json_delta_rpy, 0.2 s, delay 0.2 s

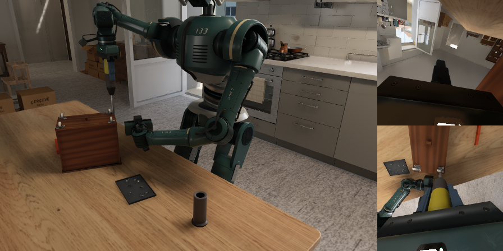R 371 -195 338, 0 -1 -100, -12 -99 1, 37. L 268 -190 134, -45 -89 1, 89 -45 -1, 0. Base. Camera 886 822 577, -63 -68 -38, -74 68 1

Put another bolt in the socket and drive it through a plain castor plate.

{"right": {"position": {"x": -0.2, "y": 0.9, "z": 3.1}, "grip": 0.01}}
